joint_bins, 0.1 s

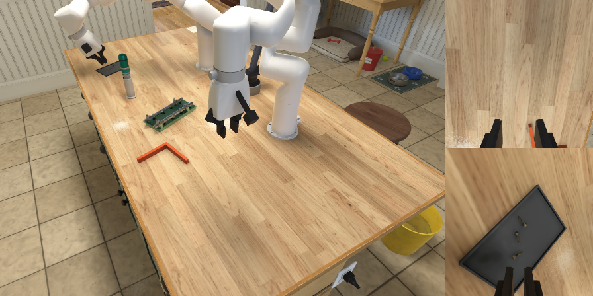R joints 1 51 -34 74 18 86 78, 564 -544 70, -43 6 -90, -84 34 42, 11. L joints -33 -15 7 125 2 69 67, 423 501 269, 0 0 -100, 100 7 0, 34. Camera 769 1074 771, -38 -65 -66, -87 50 0

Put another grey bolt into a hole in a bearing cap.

128 131 126 123 129 133 141 32 128 128 128 128 128 128 128 98
